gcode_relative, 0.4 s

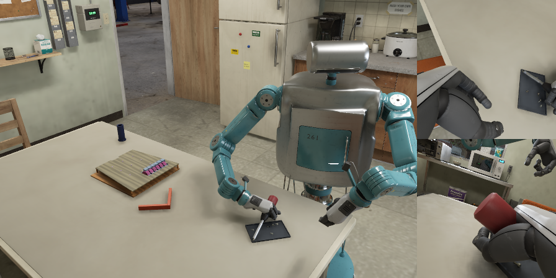R 363 -145 9, -27 48 -83, 45 83 33, 0, tips 35 65 102, 21 39 66, 5 39 65. L 510 35 179, -66 -34 -68, -74 44 50, 14, tips 15 -26 124, 15 -68 125, 7 -44 74. Base. Camera 1512 1 899, -85 -31 -43, -33 94 -3

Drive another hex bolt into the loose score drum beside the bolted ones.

T1 G91 G1 X2.5 Y-1.4 Z0.7
T2 G91 G1 X0.0 Y0.0 Z0.0 A0.0 B0.0 C0.0 S14.2
